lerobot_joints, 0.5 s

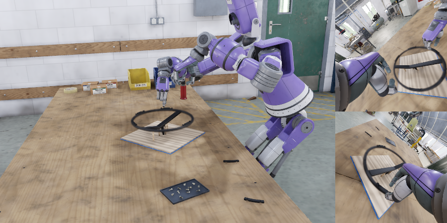R joints 86 29 -47 94 74 -78 -28, 548 -40 126, 7 -1 -100, 24 97 1, 12, tips 15 28 125, 15 66 126, 6 43 74, -10 40 66. L joints 110 68 -55 121 78 -84 35, 492 233 283, 0 0 -100, -96 27 0, 11, tips 18 -28 107, 17 -66 108, 6 -44 74, -10 -40 66. Torso joints 365. Base. Camera 745 1621 646, -12 -94 -32, -99 14 -4
{"right_j1.pos": 86.1, "right_j2.pos": 28.9, "right_j3.pos": -46.9, "right_j4.pos": 94.2, "right_j5.pos": 73.8, "right_j6.pos": -78.2, "right_j7.pos": -28.5, "right_grip.pos": 12, "right_thumb_x.pos": 15.0, "right_thumb_y.pos": 28.0, "right_thumb_z.pos": 124.6, "right_index_x.pos": 15.1, "right_index_y.pos": 65.9, "right_index_z.pos": 125.8, "right_middle_x.pos": 6.3, "right_middle_y.pos": 43.3, "right_middle_z.pos": 73.9, "right_ring_x.pos": -10.0, "right_ring_y.pos": 40.3, "right_ring_z.pos": 66.0, "left_j1.pos": 110.5, "left_j2.pos": 67.6, "left_j3.pos": -54.8, "left_j4.pos": 120.9, "left_j5.pos": 78.0, "left_j6.pos": -83.6, "left_j7.pos": 34.9, "left_grip.pos": 12, "left_thumb_x.pos": 17.8, "left_thumb_y.pos": -28.4, "left_thumb_z.pos": 106.6, "left_index_x.pos": 17.5, "left_index_y.pos": -65.9, "left_index_z.pos": 107.9, "left_middle_x.pos": 5.7, "left_middle_y.pos": -43.8, "left_middle_z.pos": 74.1, "left_ring_x.pos": -10.4, "left_ring_y.pos": -40.4, "left_ring_z.pos": 65.6, "t1.pos": 364.8, "forward.pos": 0.0, "left.pos": 0.0, "turn_left.pos": 0.0}

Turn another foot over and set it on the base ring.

{"right_j1.pos": 90.9, "right_j2.pos": 28.3, "right_j3.pos": -45.2, "right_j4.pos": 94.8, "right_j5.pos": 76.3, "right_j6.pos": -82.9, "right_j7.pos": -25.7, "right_grip.pos": 12, "right_thumb_x.pos": 15.2, "right_thumb_y.pos": 27.8, "right_thumb_z.pos": 124.6, "right_index_x.pos": 15.0, "right_index_y.pos": 65.7, "right_index_z.pos": 125.7, "right_middle_x.pos": 6.1, "right_middle_y.pos": 43.4, "right_middle_z.pos": 74.0, "right_ring_x.pos": -10.0, "right_ring_y.pos": 40.3, "right_ring_z.pos": 65.8, "left_j1.pos": 110.4, "left_j2.pos": 67.6, "left_j3.pos": -54.8, "left_j4.pos": 120.9, "left_j5.pos": 78.0, "left_j6.pos": -83.6, "left_j7.pos": 34.9, "left_grip.pos": 12, "left_thumb_x.pos": 17.8, "left_thumb_y.pos": -28.5, "left_thumb_z.pos": 106.7, "left_index_x.pos": 17.3, "left_index_y.pos": -65.8, "left_index_z.pos": 107.9, "left_middle_x.pos": 5.5, "left_middle_y.pos": -43.9, "left_middle_z.pos": 74.3, "left_ring_x.pos": -10.4, "left_ring_y.pos": -40.4, "left_ring_z.pos": 65.7, "t1.pos": 364.8, "forward.pos": 0.0, "left.pos": 0.0, "turn_left.pos": 0.0}
